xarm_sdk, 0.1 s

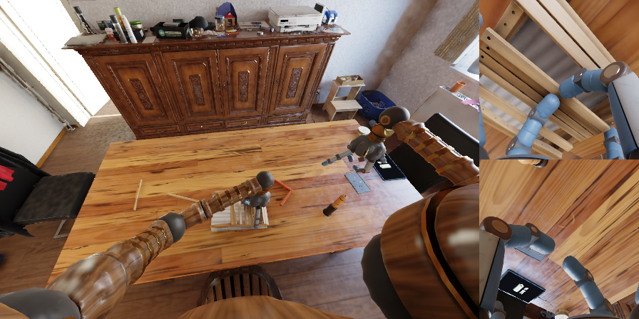R 514 -632 318, 0 0 -100, 100 -9 0, 21, tips 0 -21 163, 146 0 158, 0 20 163, -146 0 158. L 483 -148 69, 5 10 -99, -9 -99 -11, 7, tips 0 14 162, 121 0 174, 0 -13 162, -121 0 174. Base. Camera 110 -16 987, 61 -9 -79, -14 -99 0
right.set_servo_cartesian([514.3, -631.5, 317.9, 179.9, 0.1, 85.0])
right.set_gripper_position(93)
right.move_thumb(0.0, -20.9, 162.9)
right.move_index(145.9, -0.1, 157.7)
right.move_middle(0.0, 20.2, 162.5)
right.move_ring(-145.9, -0.1, 157.5)
left.set_servo_cartesian([483.3, -148.3, 68.7, -173.9, -2.1, -5.3])
left.set_gripper_position(32)
left.move_thumb(0.0, 13.6, 162.1)
left.move_index(120.8, 0.0, 174.5)
left.move_middle(-0.1, -13.4, 162.3)
left.move_ring(-120.7, 0.1, 174.4)
base.move(0.0, 0.0, 0.0)

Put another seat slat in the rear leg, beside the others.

right.set_gripper_position(92)
right.move_index(145.1, -0.1, 158.1)
right.move_middle(0.0, 20.3, 162.5)
right.move_ring(-146.4, -0.1, 157.0)
left.set_servo_cartesian([483.5, -148.2, 66.8, -173.9, -2.1, -5.3])
left.set_gripper_position(0)
left.move_thumb(0.0, 11.6, 160.7)
left.move_index(121.4, 0.0, 174.3)
left.move_middle(-0.1, -9.4, 159.1)
left.move_ring(-120.8, 0.0, 174.4)
